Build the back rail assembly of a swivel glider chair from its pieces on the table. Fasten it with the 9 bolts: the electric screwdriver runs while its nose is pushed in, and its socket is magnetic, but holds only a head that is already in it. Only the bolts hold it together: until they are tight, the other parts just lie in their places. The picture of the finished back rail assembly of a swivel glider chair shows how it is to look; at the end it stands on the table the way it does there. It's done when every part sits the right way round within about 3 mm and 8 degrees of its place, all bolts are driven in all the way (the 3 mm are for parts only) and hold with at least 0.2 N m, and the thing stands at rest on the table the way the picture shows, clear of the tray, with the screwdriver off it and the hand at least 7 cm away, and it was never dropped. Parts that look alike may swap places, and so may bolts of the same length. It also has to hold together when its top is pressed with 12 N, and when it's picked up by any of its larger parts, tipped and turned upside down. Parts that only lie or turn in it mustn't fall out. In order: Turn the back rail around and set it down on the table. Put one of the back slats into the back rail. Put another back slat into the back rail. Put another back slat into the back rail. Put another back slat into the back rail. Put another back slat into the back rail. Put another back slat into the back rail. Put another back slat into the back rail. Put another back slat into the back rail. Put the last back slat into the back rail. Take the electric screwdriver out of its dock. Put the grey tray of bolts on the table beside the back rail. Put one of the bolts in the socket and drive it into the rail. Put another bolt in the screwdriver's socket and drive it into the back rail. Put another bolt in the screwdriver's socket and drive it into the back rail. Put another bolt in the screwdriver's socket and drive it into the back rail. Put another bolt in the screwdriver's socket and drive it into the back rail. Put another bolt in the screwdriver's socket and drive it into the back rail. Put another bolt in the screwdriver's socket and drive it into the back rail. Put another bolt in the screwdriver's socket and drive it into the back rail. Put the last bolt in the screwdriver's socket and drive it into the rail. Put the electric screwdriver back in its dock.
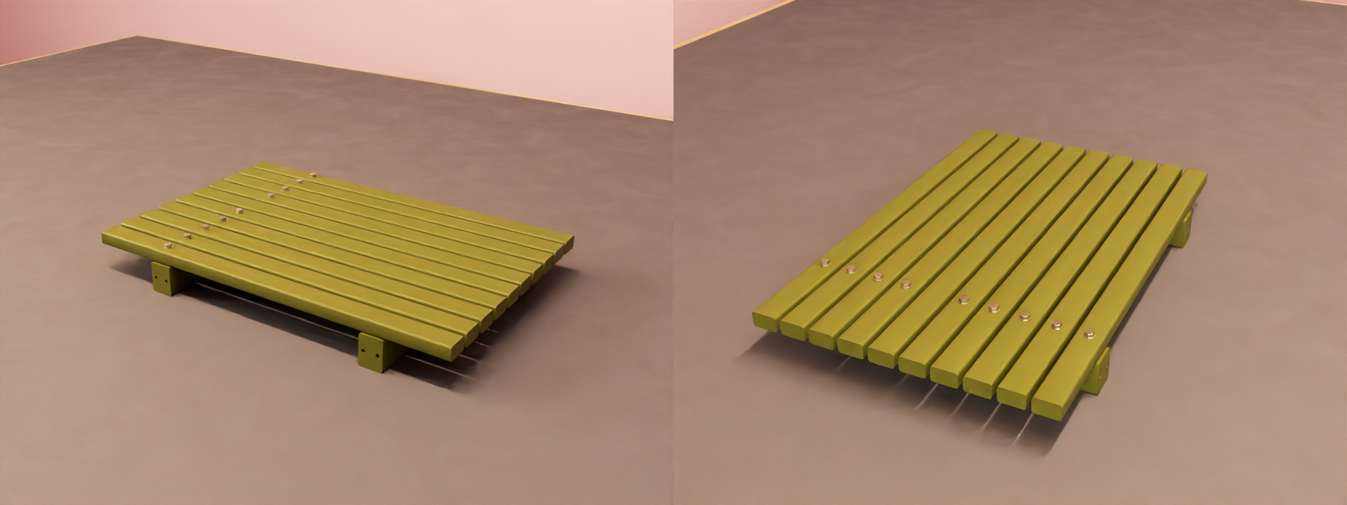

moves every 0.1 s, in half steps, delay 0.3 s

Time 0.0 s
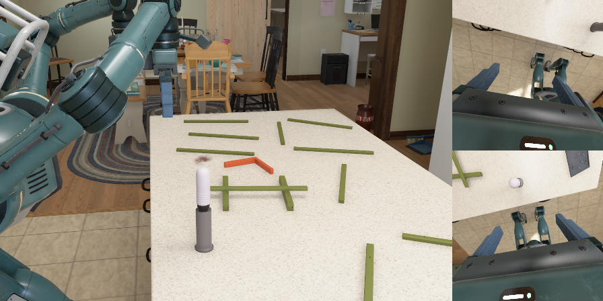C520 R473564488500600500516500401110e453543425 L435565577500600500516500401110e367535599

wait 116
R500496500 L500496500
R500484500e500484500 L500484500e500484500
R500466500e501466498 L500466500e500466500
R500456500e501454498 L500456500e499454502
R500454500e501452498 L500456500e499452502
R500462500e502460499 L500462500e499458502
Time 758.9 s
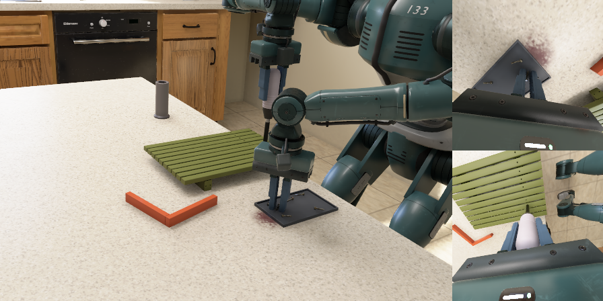C523 R534578518499600499584501555033e513529590 L537620464500600500407500537010e608549445

hold
L500500500500500500490
hold
L498502499
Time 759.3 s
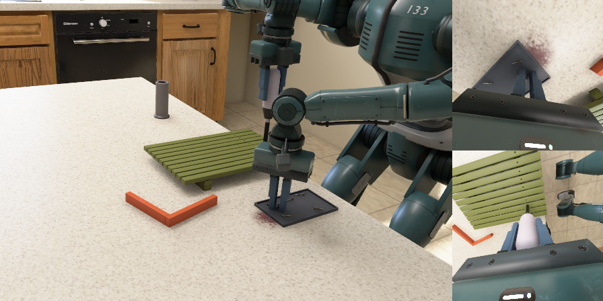C523 R534578518499600499584501555033e513529590 L537620464500600500407500537010e608549445

hold
hold
L500494500
L500480500
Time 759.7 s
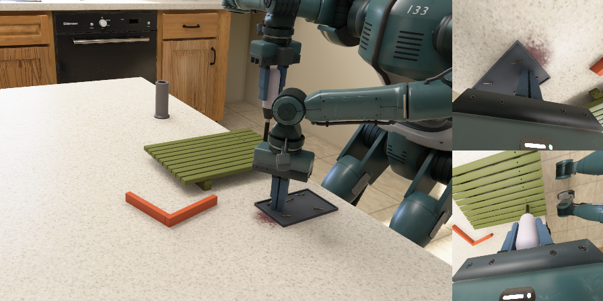C523 R534578518499600499584501555033e513529590 L537620464500600500407500537002e608549445

L498460499
L500446500
L500456500
hold
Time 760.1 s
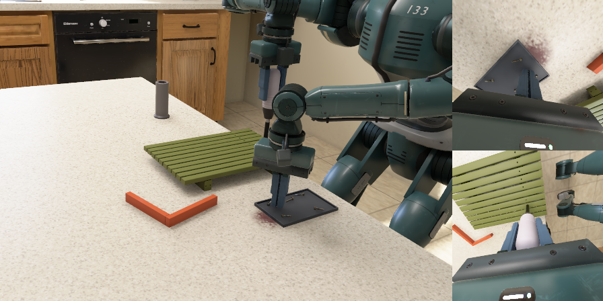C523 R534578518499600499584501555033e513529590 L537617464500600500407500538002e608548445

L498498499
hold
hold
hold
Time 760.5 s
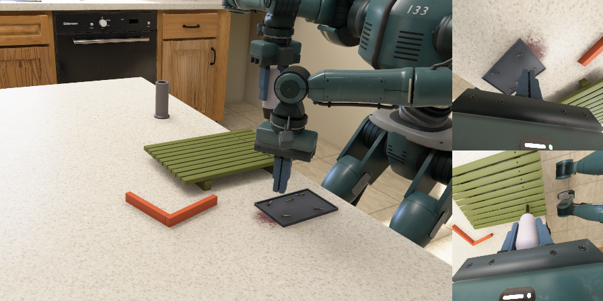C523 R534578518499600499584501555033e513529590 L537610464500600500407500537002e609544444

hold
hold
hold
hold
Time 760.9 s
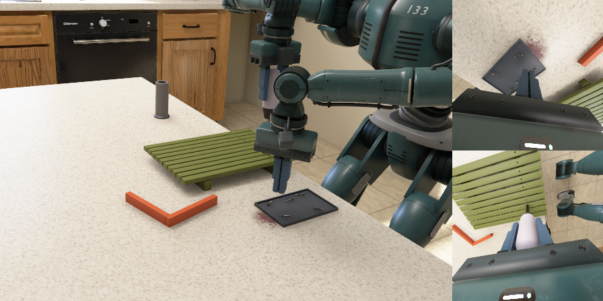C523 R534578518499600499584501555033e513529590 L537610464500600500407500537002e609544444

hold
hold
hold
hold
